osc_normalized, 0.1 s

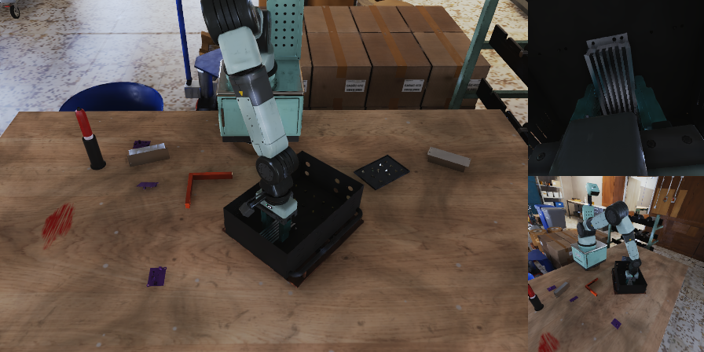R 455 38 48, 1 0 -100, 69 73 1, 46. Camera 1176 1 897, -74 1 -67, 1 100 0

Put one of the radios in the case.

[0.000, 0.000, -0.007, -0.003, -0.003, -0.003, -0.27]
